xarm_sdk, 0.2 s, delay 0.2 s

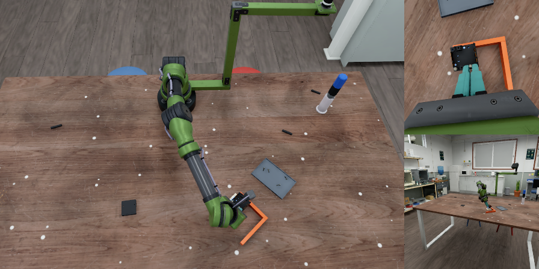R 517 206 66, -30 36 -89, 75 66 2, 6. Camera 773 56 1013, -51 4 -86, 4 100 2
arm.set_servo_cartesian([516.5, 206.1, 66.0, 179.0, -27.7, 131.7])
arm.set_gripper_position(55)

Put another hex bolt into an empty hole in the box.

arm.set_servo_cartesian([516.0, 207.4, 65.3, 180.1, -30.3, 131.2])
arm.set_gripper_position(31)
